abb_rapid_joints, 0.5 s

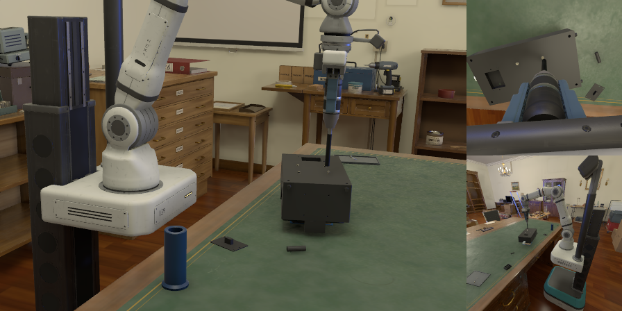R joints 0 15 90 0 75 -8, 567 1 277, -1 0 -100, 14 -99 0, 37. Torso joints 380. Base. Camera 793 -1250 461, -33 91 -24, 94 35 3
MoveAbsJ [-0.1,15.4,90.5,-0.2,74.8,-7.8], vmax, fine, tool0;
g_MoveTo 36.8;
Set_torso [380.0];
Set_base [0.0,0.0,0.0];

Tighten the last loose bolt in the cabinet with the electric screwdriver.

MoveAbsJ [-0.4,16.8,88.7,-0.2,75.0,-7.5], vmax, fine, tool0;
g_MoveTo 0.0;
